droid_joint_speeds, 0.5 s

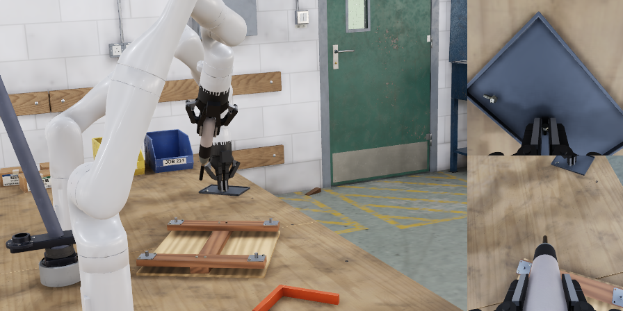R joints 11 26 -40 91 -10 44 36, 409 109 299, 0 55 -83, 96 -23 -15, 32. L joints -1 56 40 83 -42 58 -40, 574 533 29, 0 -4 -100, 100 6 0, 6. Camera -75 -1509 584, 31 93 -21, 94 -33 -5

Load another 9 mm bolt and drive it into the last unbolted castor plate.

[-0.07, 0.00, -0.03, 0.04, -0.07, -0.04, 0.04, 1.00, 0.00, 0.00, 0.00, 0.00, 0.00, 0.00, 0.00, 0.83]
